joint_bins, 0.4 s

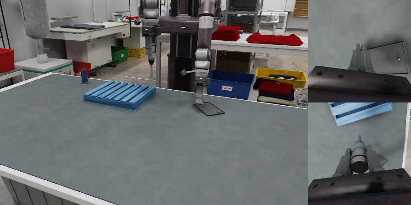R joints -26 47 1 93 -1 39 -59, 472 6 282, 0 -1 -100, -100 9 0, 33. L joints 9 39 91 28 -12 0 101, 471 257 57, 37 6 -93, -92 -13 -37, 2. Torso joints 845. Base. Camera 1628 515 532, -85 -36 -38, -39 92 0

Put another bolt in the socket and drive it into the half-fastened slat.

128 140 128 128 128 116 128 0 119 146 136 122 168 82 48 0 149 128 128 128
